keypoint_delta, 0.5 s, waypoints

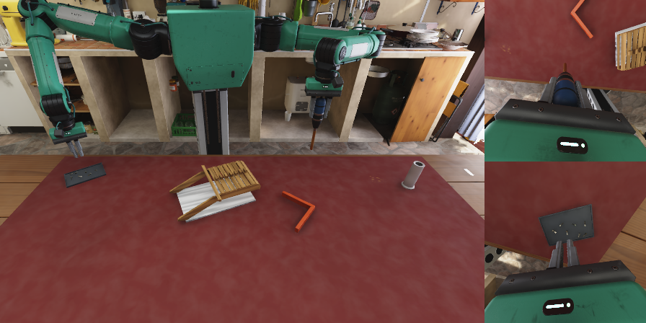R -655 595 845, 0 100 0, -86 0 -52, 9. L 271 402 823, 1 100 -1, -100 1 6, 36. Base. Camera 700, 0 60 80, 100 -1 0

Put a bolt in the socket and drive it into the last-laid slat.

R485502507504500504498500497 L307499516535500495463501510 B500500500
